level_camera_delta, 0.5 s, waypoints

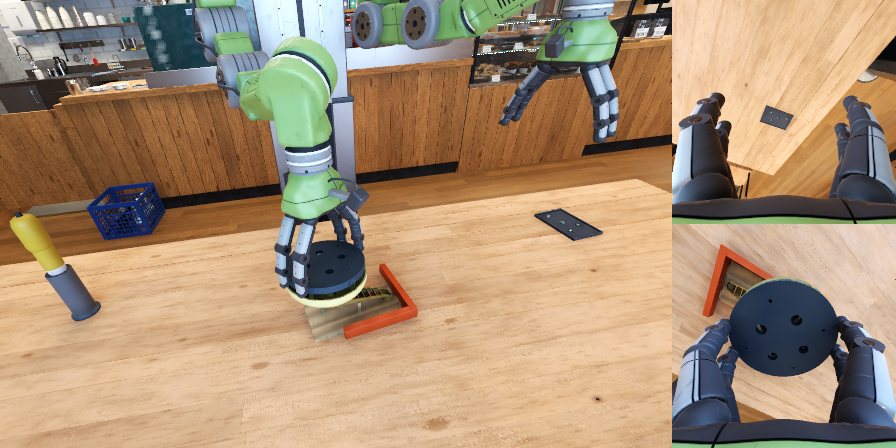R -41 305 384, 3 100 -5, -65 -2 -76, 114, tips 19 -66 149, 18 64 149, -18 65 150, -18 -65 149. L 361 167 547, 1 100 1, -59 0 81, 126, tips 18 74 147, 18 -74 147, -18 -74 147, -18 74 147. Base. Camera 437, -4 53 85, 100 7 0

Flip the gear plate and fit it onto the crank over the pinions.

R500501500503500502485t499520503i502466502m502456502r502546502 L500500500t500500500i500501500m500501500r500499500 B500500500
